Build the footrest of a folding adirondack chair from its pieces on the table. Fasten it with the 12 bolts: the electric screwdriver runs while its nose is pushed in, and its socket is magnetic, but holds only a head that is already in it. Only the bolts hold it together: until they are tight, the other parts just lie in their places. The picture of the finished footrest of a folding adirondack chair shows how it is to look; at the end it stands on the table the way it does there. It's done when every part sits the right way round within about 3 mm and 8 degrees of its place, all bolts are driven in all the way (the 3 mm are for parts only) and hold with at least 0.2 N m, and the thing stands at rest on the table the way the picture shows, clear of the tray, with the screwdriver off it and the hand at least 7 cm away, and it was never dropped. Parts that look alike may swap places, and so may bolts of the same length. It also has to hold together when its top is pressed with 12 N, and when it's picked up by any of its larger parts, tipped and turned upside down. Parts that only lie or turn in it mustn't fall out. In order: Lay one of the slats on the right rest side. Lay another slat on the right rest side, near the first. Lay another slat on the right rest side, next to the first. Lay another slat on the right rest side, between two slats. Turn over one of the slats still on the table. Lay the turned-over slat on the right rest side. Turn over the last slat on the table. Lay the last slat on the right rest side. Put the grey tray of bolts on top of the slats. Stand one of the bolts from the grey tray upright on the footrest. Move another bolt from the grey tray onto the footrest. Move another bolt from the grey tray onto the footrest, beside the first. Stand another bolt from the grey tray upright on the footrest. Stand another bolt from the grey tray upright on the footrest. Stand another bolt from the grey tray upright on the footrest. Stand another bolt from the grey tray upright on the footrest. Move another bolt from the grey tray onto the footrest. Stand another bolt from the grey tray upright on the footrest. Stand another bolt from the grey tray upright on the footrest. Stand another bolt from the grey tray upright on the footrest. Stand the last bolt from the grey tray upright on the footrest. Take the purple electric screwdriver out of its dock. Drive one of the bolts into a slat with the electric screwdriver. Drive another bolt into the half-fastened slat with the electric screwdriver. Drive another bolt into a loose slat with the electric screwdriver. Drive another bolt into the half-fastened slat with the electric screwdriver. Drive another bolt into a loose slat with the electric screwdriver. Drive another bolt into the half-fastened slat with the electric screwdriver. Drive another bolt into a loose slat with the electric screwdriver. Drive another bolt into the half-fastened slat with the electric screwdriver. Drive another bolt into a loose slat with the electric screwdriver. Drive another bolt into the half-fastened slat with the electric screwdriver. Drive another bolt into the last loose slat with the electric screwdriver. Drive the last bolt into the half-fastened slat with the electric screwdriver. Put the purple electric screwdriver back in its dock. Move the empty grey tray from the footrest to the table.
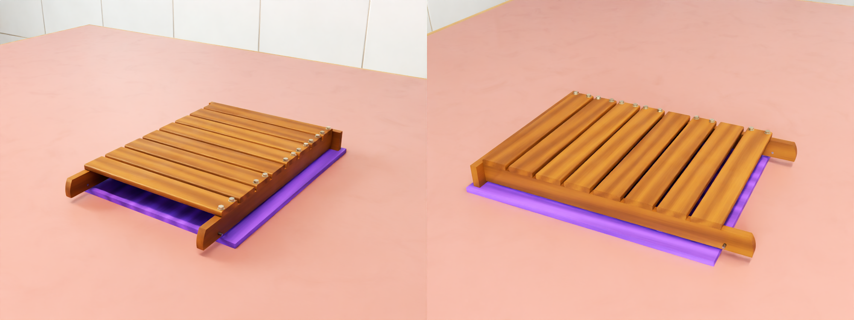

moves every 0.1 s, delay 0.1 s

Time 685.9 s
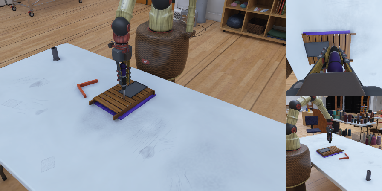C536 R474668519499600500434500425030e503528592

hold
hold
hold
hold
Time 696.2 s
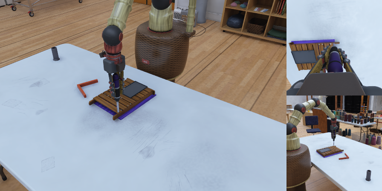C536 R468667492500600502434501425030e499543576

hold
R500504502
hold
hold
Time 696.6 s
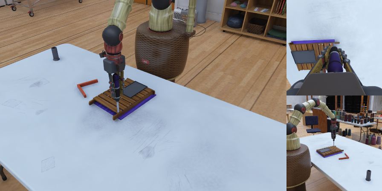C536 R468667492500600502434501425030e499543576

R500504502
hold
hold
hold
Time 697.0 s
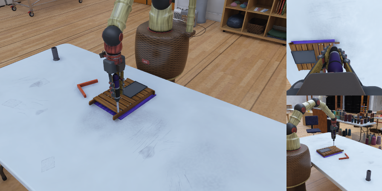C536 R468668492500600502434501425030e499543576

R500504503
hold
R500504502
R500504502
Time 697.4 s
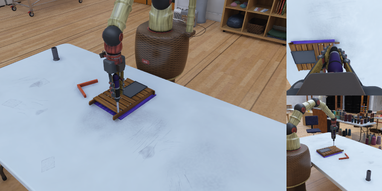C536 R468668492500600501434501425030e499543576

hold
hold
R500504502
hold
